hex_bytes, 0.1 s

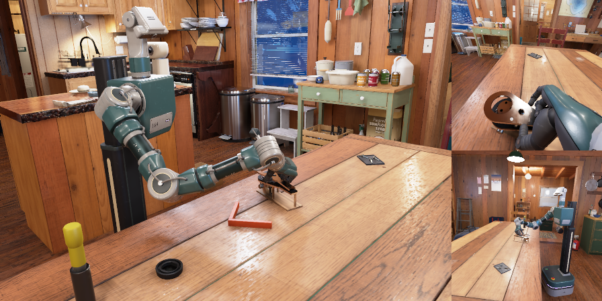R 153 486 1176, -22 85 49, 88 -4 47, 25, tips 16 19 107, 16 74 108, 7 45 63, -10 43 56, -22 41 51. Base. Camera 558, -1 30 95, 100 4 0

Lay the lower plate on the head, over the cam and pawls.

8328007DE80D79B7DAA887F07BE8347F98498348007FB8238067FA80C8007FB80C800800800
